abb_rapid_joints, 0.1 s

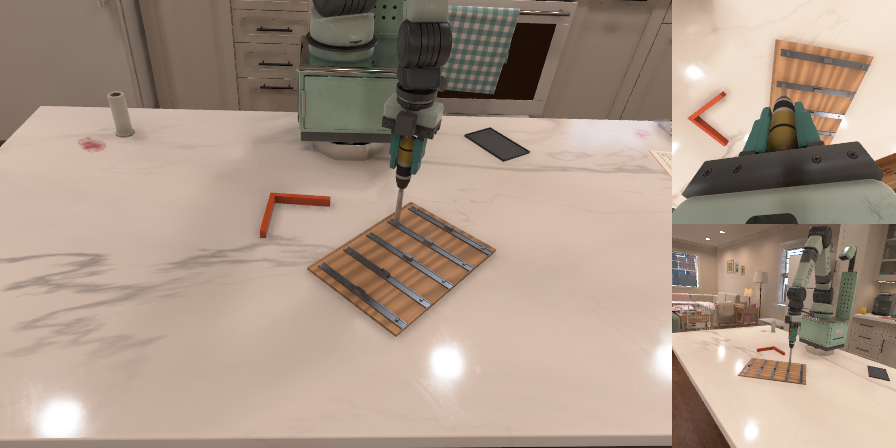R joints -25 32 -9 128 12 21 34, 355 82 158, 1 0 -100, 46 89 0, 31. Camera 1155 -93 649, -78 5 -62, 3 100 4
MoveAbsJ [-25.1,31.9,-8.6,127.9,11.7,20.7,34.4], vmax, fine, tool0;
g_MoveTo 30.6;

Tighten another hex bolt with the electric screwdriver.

MoveAbsJ [-25.1,32.1,-8.4,128.3,11.9,19.5,34.3], vmax, fine, tool0;
g_MoveTo 0.0;
